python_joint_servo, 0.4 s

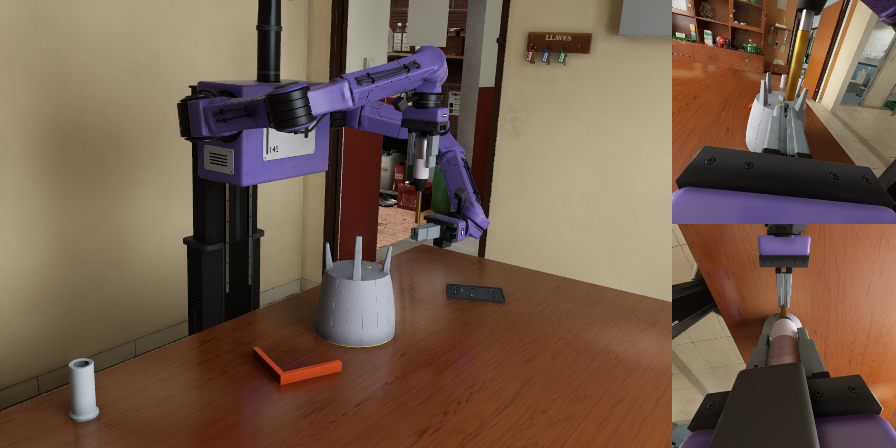R joints 99 7 101 74 47 132 109, 501 37 368, 0 -1 -100, 100 2 0, 35. L joints 81 37 60 76 42 -77 72, 503 40 195, -17 -99 1, -99 17 0, 3. Torso joints 784. Base. Camera 1288 -1297 619, -59 77 -26, 79 62 4
right.servo_j([1.728, 0.126, 1.771, 1.299, 0.819, 2.307, 1.907])
right.gripper.move(0.035)
left.servo_j([1.419, 0.648, 1.051, 1.335, 0.741, -1.346, 1.250])
left.gripper.move(0.003)
torso.move(0.784)
base.move(0.000, 0.000, 0.000)

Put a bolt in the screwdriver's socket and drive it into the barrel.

right.servo_j([1.717, 0.148, 1.773, 1.325, 0.816, 2.302, 1.913])
right.gripper.move(0.026)
left.servo_j([1.420, 0.649, 1.051, 1.337, 0.740, -1.344, 1.249])
left.gripper.move(0.005)
